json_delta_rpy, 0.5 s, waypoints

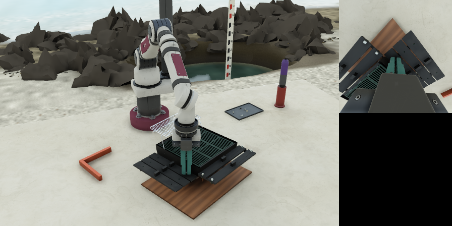R 497 -5 92, 0 0 -100, -34 -94 0, 5. Camera 1349 -300 773, -85 24 -47, 29 96 -3

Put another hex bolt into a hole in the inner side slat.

{"arm": {"position": {"x": 0.3, "y": 1.2, "z": -1.1}, "rotation": {"roll": 0.1, "pitch": -0.4, "yaw": -62.5}, "grip": 0.00}}
